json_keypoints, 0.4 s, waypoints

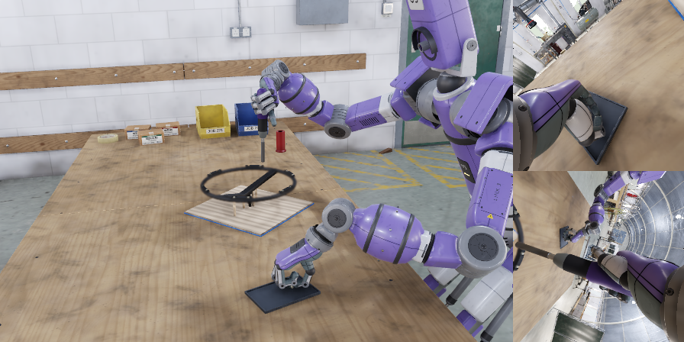R 604 -222 339, 85 39 -34, -42 91 -1, 0, tips 65 96 78, 21 42 88, 5 35 79, -11 30 68. L 578 190 -1, 0 0 -100, -98 21 0, 0, tips 17 -38 107, 18 -56 108, 7 -43 74, -10 -40 66. Base. Camera 814 1195 646, -15 -93 -32, -98 17 -4
{"right": {"points": [501.3, -269.5, 380.4, 608.0, -231.4, 339.5, 599.6, -213.3, 339.3], "thumb": [64.7, 95.8, 78.4], "index": [21.1, 41.5, 88.1], "middle": [5.2, 34.9, 79.1], "ring": [-10.8, 29.9, 68.1]}, "left": {"points": [578.6, 190.1, 119.3, 568.7, 192.3, -0.7, 588.3, 188.1, -0.7], "thumb": [17.4, -37.8, 106.6], "index": [18.5, -56.5, 108.1], "middle": [6.6, -43.2, 73.9], "ring": [-10.0, -40.3, 66.2]}, "base": [0.0, 0.0, 0.000]}

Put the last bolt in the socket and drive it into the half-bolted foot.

{"right": {"points": [501.2, -269.3, 381.5, 607.7, -231.4, 340.1, 599.2, -213.2, 339.9], "thumb": [64.0, 95.7, 79.8], "index": [21.4, 40.6, 79.7], "middle": [5.2, 37.3, 70.1], "ring": [-11.3, 32.5, 61.9]}, "left": {"points": [578.1, 190.2, 117.9, 568.0, 192.4, -2.0, 587.5, 188.2, -2.1], "thumb": [17.4, -41.5, 106.7], "index": [19.5, -51.4, 108.1], "middle": [6.6, -43.7, 73.3], "ring": [-10.0, -40.6, 66.1]}, "base": [-0.1, -0.1, 0.000]}
